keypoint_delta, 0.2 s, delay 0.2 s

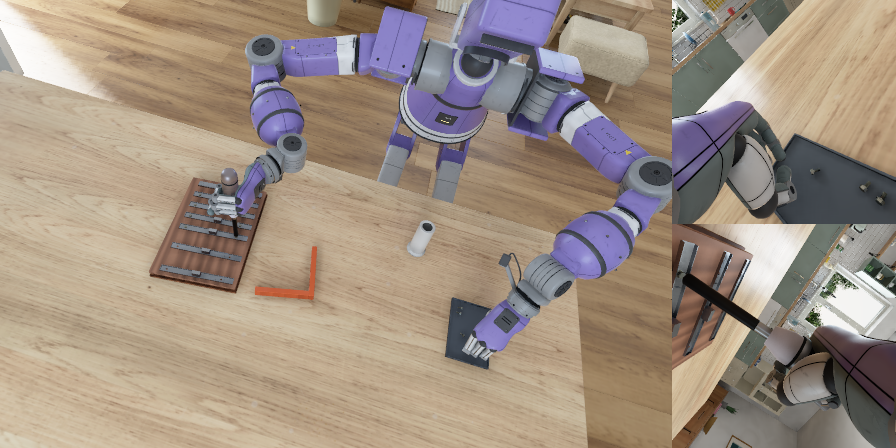R -186 737 567, -99 6 -13, 13 5 -99, 0, tips 35 64 102, 20 38 68, 6 36 68, -9 33 62. L 415 876 339, -3 100 -3, 71 5 70, 1, tips 17 -35 106, 18 -59 108, 7 -44 74, -10 -41 66. Base. Camera 902, 11 81 58, 99 -13 0

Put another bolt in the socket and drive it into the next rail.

R500499500500501500501501500t499501499i502509489m500507491r499509493 L501501499494501495499501503t500499500i500501500m500500500r500500500
